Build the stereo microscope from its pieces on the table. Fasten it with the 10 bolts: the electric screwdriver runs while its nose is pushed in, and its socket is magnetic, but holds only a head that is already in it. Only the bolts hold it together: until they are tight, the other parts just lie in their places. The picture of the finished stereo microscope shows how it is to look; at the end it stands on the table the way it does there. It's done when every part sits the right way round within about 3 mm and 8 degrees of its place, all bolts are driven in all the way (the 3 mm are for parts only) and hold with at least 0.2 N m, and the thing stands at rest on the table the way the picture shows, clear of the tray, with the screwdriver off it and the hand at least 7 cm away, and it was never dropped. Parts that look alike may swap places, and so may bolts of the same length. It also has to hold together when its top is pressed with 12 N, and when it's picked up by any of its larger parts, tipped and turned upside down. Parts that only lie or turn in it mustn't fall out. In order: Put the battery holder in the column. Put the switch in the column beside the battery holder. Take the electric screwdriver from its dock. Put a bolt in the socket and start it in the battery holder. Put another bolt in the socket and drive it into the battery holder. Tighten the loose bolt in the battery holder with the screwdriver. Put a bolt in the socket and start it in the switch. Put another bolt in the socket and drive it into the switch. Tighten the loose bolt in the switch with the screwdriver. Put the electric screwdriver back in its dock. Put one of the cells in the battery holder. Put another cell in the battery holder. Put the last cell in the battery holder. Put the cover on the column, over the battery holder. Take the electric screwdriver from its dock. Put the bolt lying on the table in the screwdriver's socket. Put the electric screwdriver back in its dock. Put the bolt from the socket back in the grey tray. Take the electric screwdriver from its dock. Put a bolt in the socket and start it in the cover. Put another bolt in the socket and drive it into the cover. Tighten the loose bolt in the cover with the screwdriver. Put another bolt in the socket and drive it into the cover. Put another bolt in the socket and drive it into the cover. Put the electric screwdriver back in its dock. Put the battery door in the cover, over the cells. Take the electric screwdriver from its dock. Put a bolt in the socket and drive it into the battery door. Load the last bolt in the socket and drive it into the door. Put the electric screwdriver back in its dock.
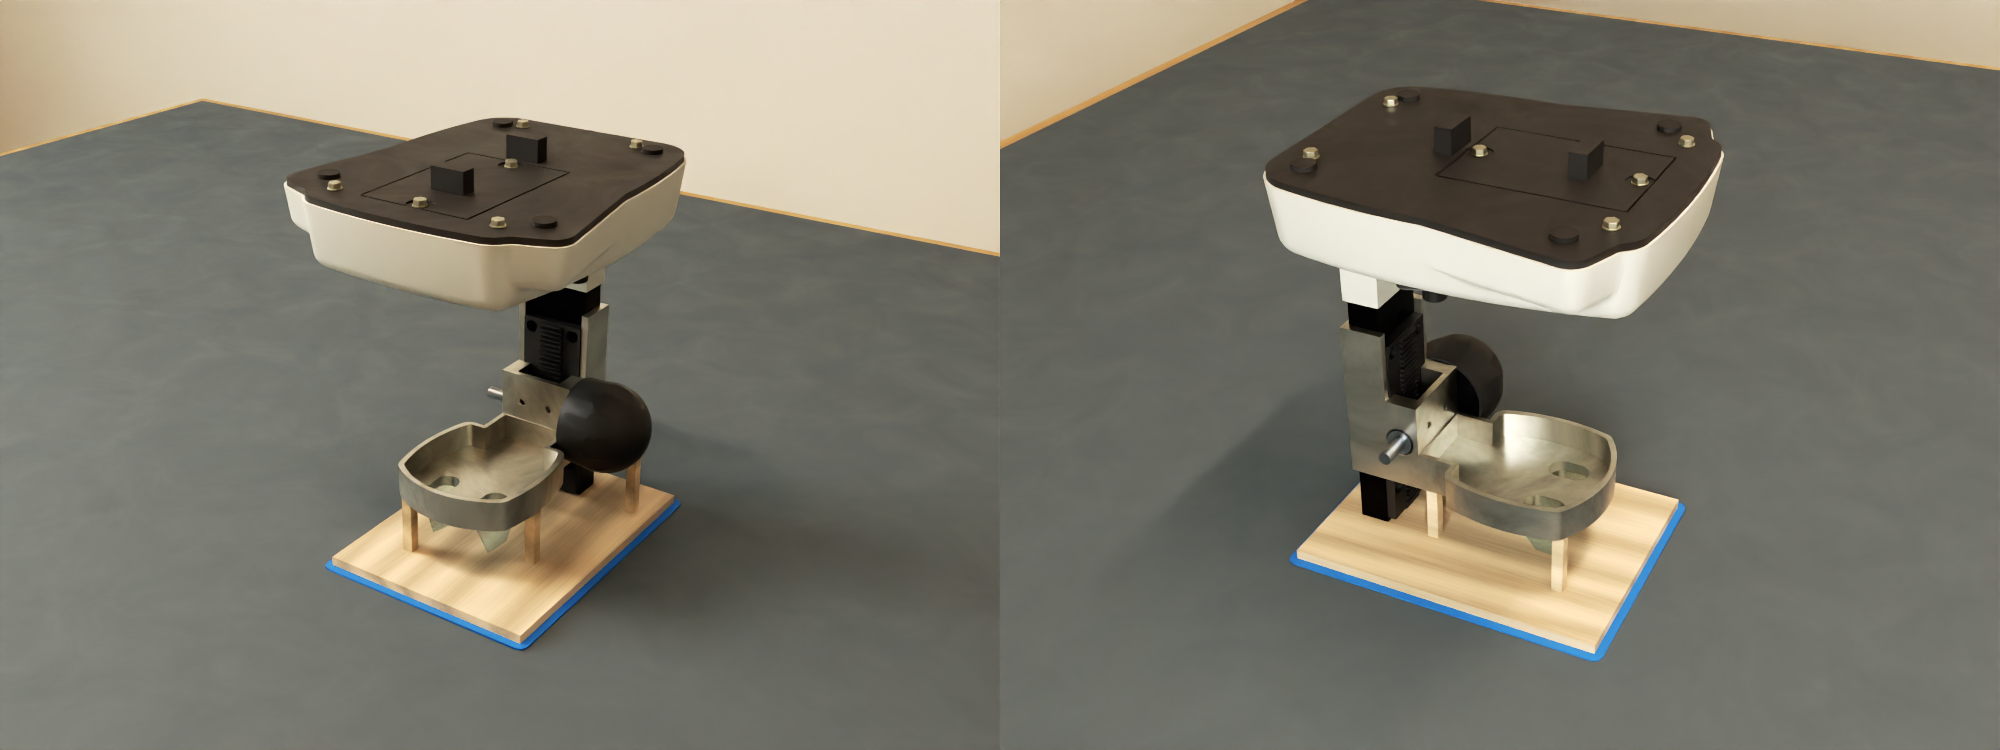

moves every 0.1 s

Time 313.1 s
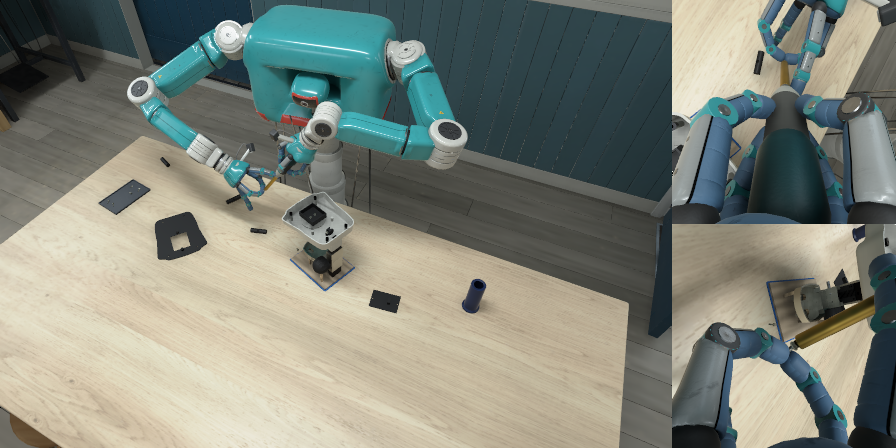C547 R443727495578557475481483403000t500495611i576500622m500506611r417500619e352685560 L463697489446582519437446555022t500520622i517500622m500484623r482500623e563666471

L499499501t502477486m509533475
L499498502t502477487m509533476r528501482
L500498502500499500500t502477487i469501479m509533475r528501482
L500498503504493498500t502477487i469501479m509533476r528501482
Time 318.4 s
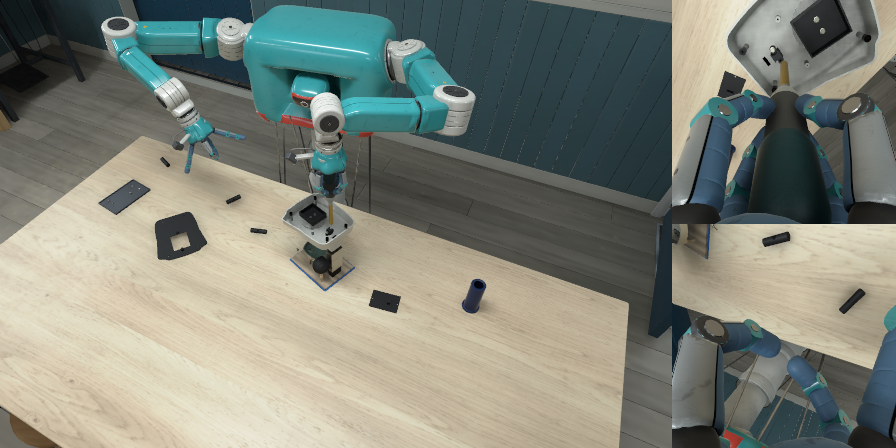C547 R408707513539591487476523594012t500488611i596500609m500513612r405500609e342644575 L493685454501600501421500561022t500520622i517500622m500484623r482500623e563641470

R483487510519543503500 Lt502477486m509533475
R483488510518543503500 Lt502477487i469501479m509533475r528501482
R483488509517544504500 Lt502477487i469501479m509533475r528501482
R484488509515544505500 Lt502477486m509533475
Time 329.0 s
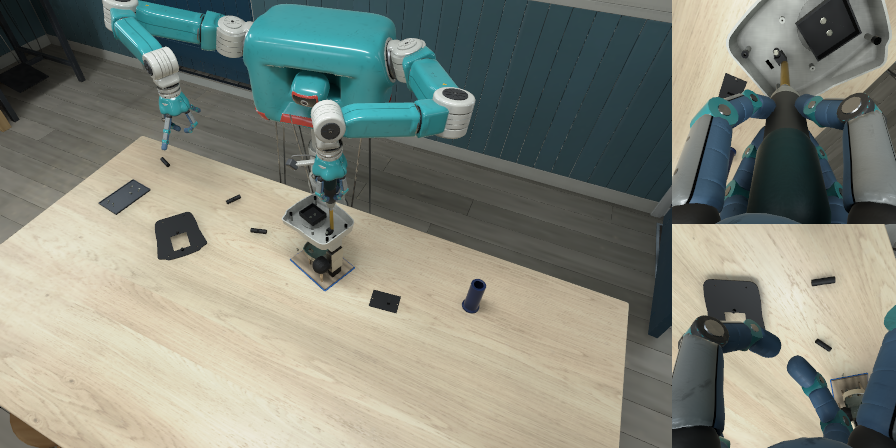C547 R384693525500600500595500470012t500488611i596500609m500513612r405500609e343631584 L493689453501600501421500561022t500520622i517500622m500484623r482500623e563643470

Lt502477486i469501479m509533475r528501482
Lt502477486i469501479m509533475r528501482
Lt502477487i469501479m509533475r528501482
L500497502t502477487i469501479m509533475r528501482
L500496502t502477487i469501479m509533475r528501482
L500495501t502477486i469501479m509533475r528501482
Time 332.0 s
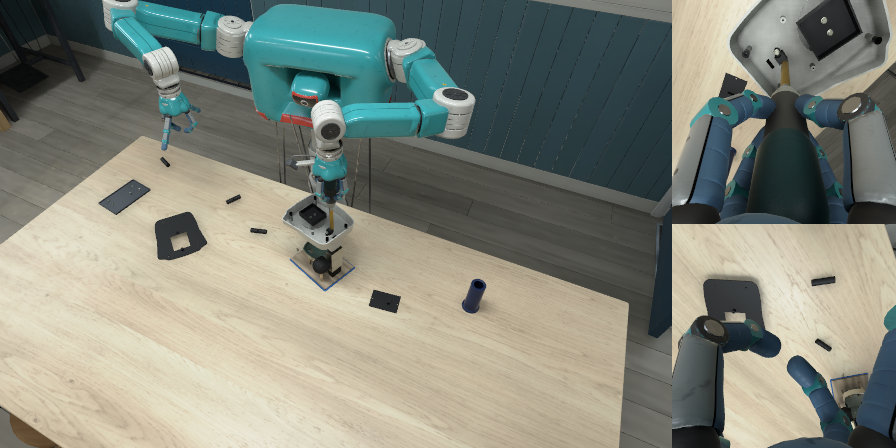C547 R384693525500600500595500470012t500488611i596500609m500513612r405500609e343631584 L493689453501600501421500561022t500520622i517500622m500484623r482500623e563643470

L499495502t502477486i469501478m509533475r528501482
Lt502477486i469501479m509533475r528501482
Lt502477486i469501479m509533475r528501482
L500498501t502477486i469501479m509533475r528501482
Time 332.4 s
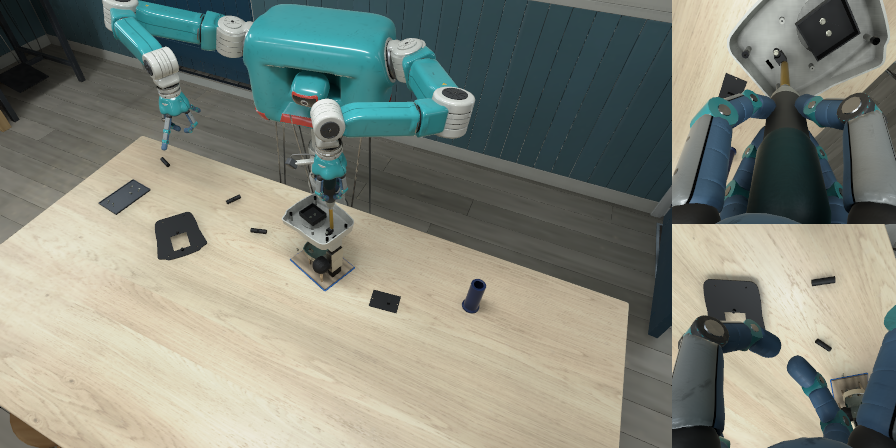C547 R384693525500600500595500470012t500488611i596500609m500513612r405500609e343631584 L493688453501600501421500561022t500520622i517500622m500484623r482500623e563643470

Lt502477486i469501478m509533475r528501482
Lt502477486i469501478m509533475r528501482
Lt502477486i469501479m509533475r528501482
Lt502477486i469501479m509533475r528501482
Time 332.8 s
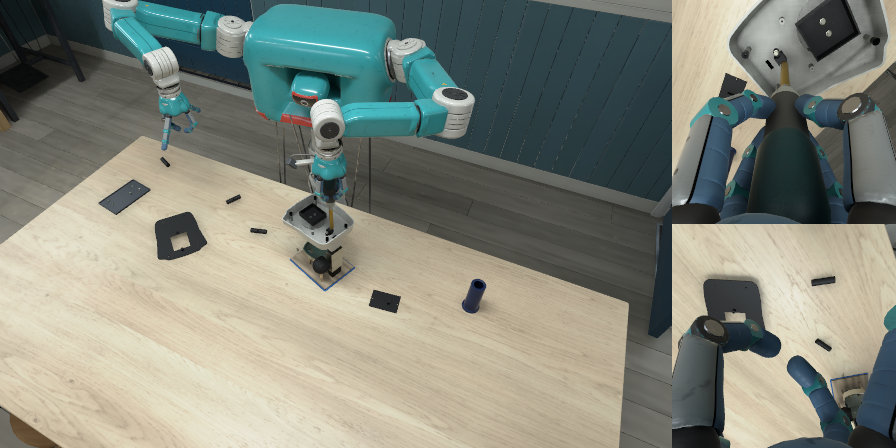C547 R384693525500600500595500470012t500488611i596500609m500513612r405500609e343631584 L493688453501600501421500561022t500520622i517500622m500484623r482500623e563643470

L501498501t502477486i469501479m509533475r528501482
L501499501t502477486i469501478m509533475r528501482
L501500501t502477486i469501478m509533475r528501482
Lt502477486i469501479m509533475r528501482
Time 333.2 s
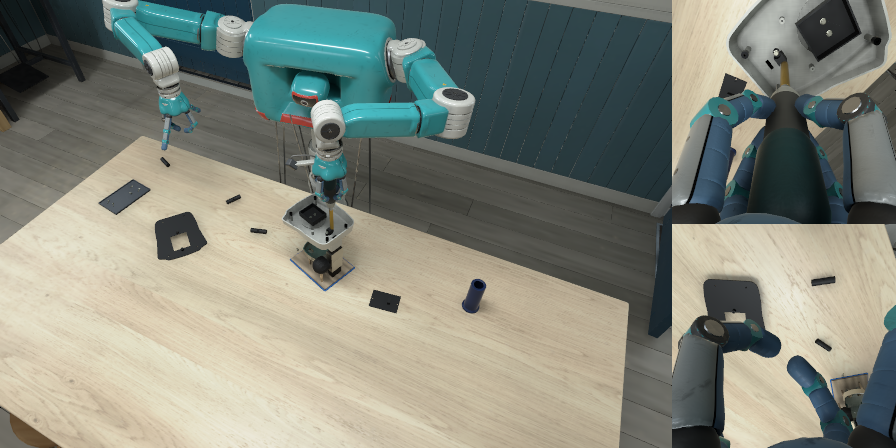C547 R384693525500600500595500470012t500488611i596500609m500513612r405500609e343631584 L493689453501600501421500561022t500520622i517500622m500484623r482500623e563643470

L500498501t502477486i469501479m509533475r528501482
Lt502477486i469501479m509533475r528501482
Lt502477486i469501479m509533475r528501482
Lt502477487i469501479m509533475r528501482
Lt502477486i469501479m509533475r528501482
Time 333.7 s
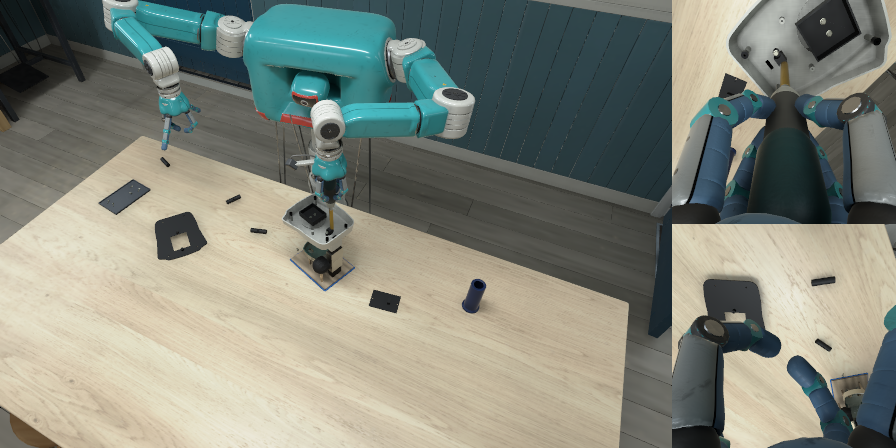C547 R384693525500600500595500470012t500488611i596500609m500513612r405500609e343631584 L493689453501600501421500561022t500520622i517500622m500484623r482500623e563643470

Lt502477486i469501479m509533475r528501482
Lt502477486i469501479m509533475r528501482
Lt502477486i469501479m508533475r528501482
Lt502477486i469501479m508533475r528501482
L501497501t502477487i469501479m508533475r528501483
L501496501t502477487i469501479m508533475r528501483
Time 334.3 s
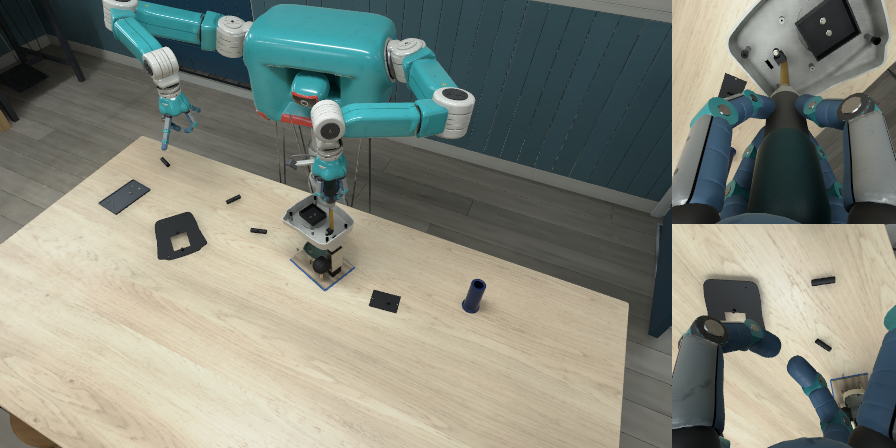C547 R384693525500600500595500470012t500488611i596500609m500513612r405500609e343631584 L493689453501600501421500561022t500520622i517500622m500484623r482500623e563643470

Lt502477486i469501479m508533475r528501482
L500495500t502477486i469501478m508533475r528501482
Lt502477486i469501478m508533475r528501482
Lt502477486i469501478m508533475r528501482
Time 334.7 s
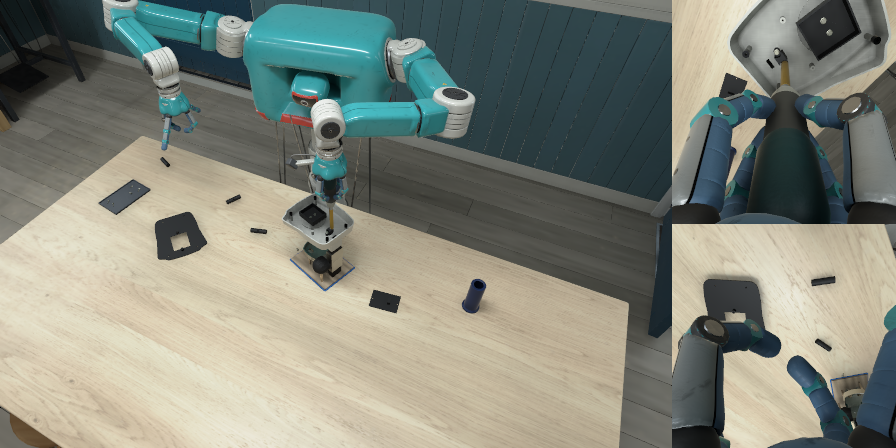C547 R384693525500600500595500470012t500488611i596500609m500513612r405500609e343631584 L493688453501600501421500561022t500520622i517500622m500484623r482500623e563643470

Lt502477486i469501478m508533475r528501482
L501497501t502477486i469501478m508533475r528501482
Lt502477486i469501478m508533475r528501482
Lt502477486i469501478m508533475r528501482
Lt502477486i469501478m508533475r528501482
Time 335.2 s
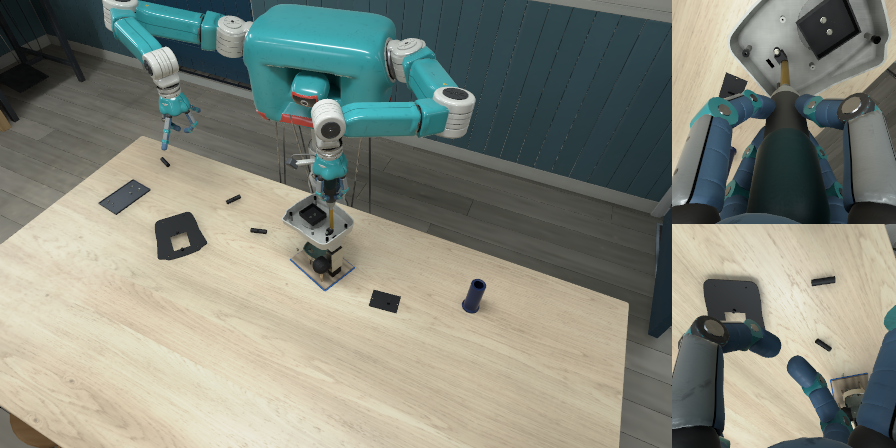C547 R384693525500600500595500470012t500488611i596500609m500513612r405500609e343631584 L493688453501600501421500561022t500520622i517500622m500484623r482500623e563643470

Lt502477486i469501478m508533475r528501482
L500499500t502477487i469501479m508533475r528501482
Lt502477487i469501479m508533475r528501482
L500500501t502477486i469501478m508533475r528501482
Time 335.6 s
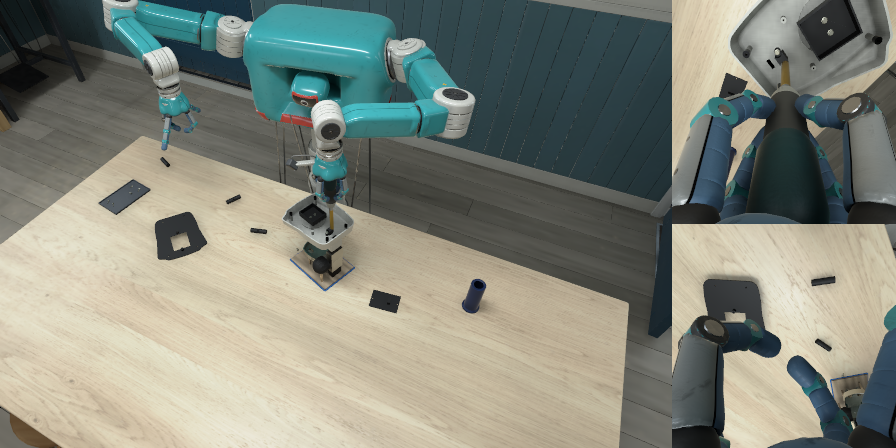C547 R384693525500600500595500470012t500488611i596500609m500513612r405500609e343631584 L493689452501600501421500561022t500520622i517500622m500484623r482500623e563643470

Lt502477486i468501478m508533475r528501482
L501500501t502477487i469501479m508533475r528501482
L500498501t502477487i469501479m508533475r528501482
Lt502477486i469501479m508533475r528501482
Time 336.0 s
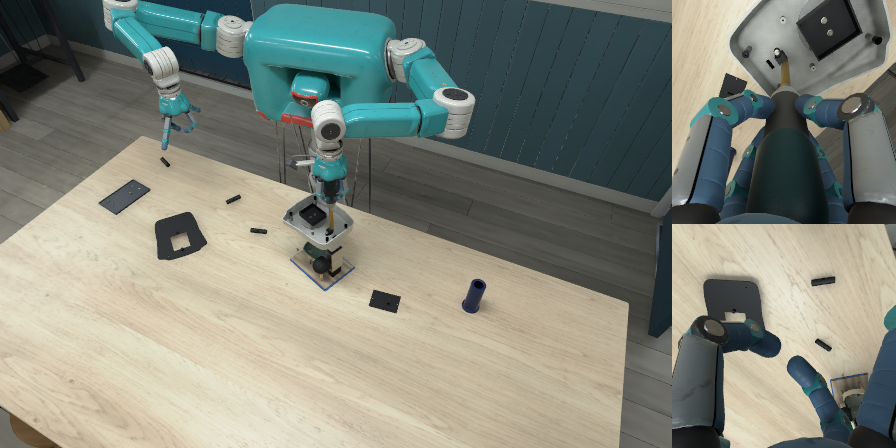C547 R384693526500600500595500470012t500488611i596500609m500513612r405500609e343631584 L493689453501600501421500561022t500520622i517500622m500484623r482500623e563643470

L500498500t502477486i469501478m508533475r528501482
Lt502477487i469501479m508533475r528501483
Lt502477487i469501479m508533475r528501483
Lt502477487i469501479m508533475r528501482
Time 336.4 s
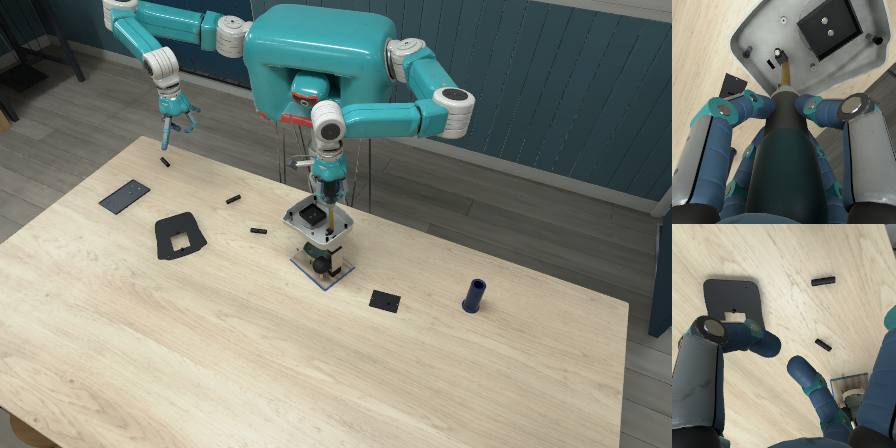C547 R384693525500600500595500470012t500488611i596500609m500513612r405500609e343631584 L493689452501600501421500561022t500520622i517500622m500484623r482500623e563643470

Lt502477486i469501478m508533475r528501482
Lt502477486i469501478m508533475r528501482
Lt502477487i469501479m508533475r528501483
L501497501t502477487i469501479m508533475r528501483
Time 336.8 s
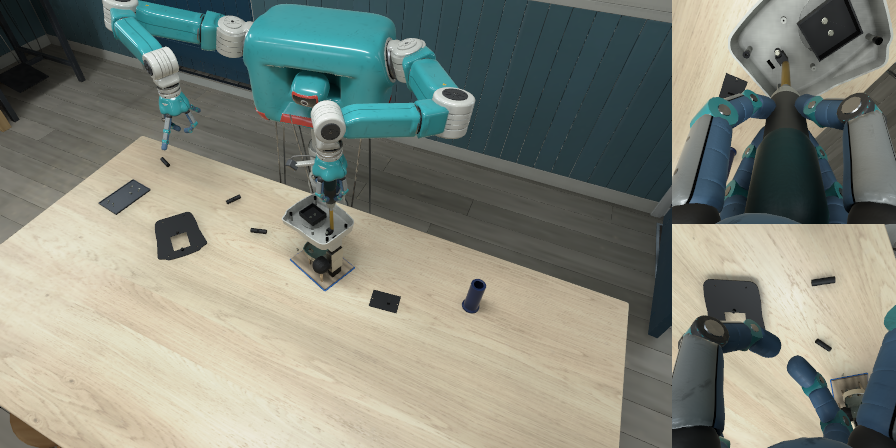C547 R384693525500600500595500470012t500488611i596500609m500513612r405500609e343631584 L493689452501600502421500561022t500520622i517500622m500484623r482500623e563643470

L500496501t502477487i469501479m508533475r528501483
L500496502t502477486i469501478m508533475r528501482
L499496503t502477486i468501478m508533475r528501482
Lt502477486i469501478m508533475r528501482
